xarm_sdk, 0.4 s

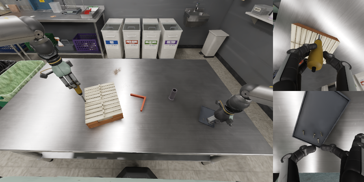R 454 -502 28, 0 0 -100, 6 -100 0, 11, tips 0 -15 128, 23 100 132, 0 13 131, -23 99 133. L 575 377 254, 2 -14 -99, 81 58 -7, 30, tips 0 19 144, 23 -13 144, 0 -29 146, -23 -14 145. Base. Camera 132 0 697, 66 1 -75, 2 -100 0
right.set_servo_cartesian([453.5, -501.7, 27.9, -179.7, 0.1, 3.3])
right.set_gripper_position(73)
right.move_thumb(0.0, -15.2, 128.4)
right.move_index(23.0, 99.7, 131.8)
right.move_middle(0.0, 13.4, 130.7)
right.move_ring(-23.0, 98.6, 132.7)
left.set_servo_cartesian([575.5, 377.2, 253.6, -176.0, 7.2, 125.8])
left.set_gripper_position(203)
left.move_thumb(0.0, 18.9, 143.5)
left.move_index(23.0, -13.0, 144.0)
left.move_middle(0.0, -28.9, 146.0)
left.move_ring(-23.0, -14.2, 144.8)
base.move(0.0, 0.0, 0.0)

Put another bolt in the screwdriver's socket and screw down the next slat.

right.set_servo_cartesian([454.8, -502.0, 26.6, -180.0, 0.2, -28.8])
right.set_gripper_position(80)
right.move_thumb(0.0, -15.3, 128.5)
right.move_index(23.0, 103.7, 127.8)
right.move_middle(0.0, 13.5, 130.6)
right.move_ring(-23.0, 101.8, 129.5)
left.set_servo_cartesian([574.8, 377.8, 249.9, -176.0, 7.0, 125.9])
left.set_gripper_position(103)
left.move_thumb(0.0, -8.2, 129.9)
left.move_index(23.0, -6.6, 142.0)
left.move_middle(0.0, 2.9, 134.7)
left.move_ring(-23.0, -8.9, 142.6)
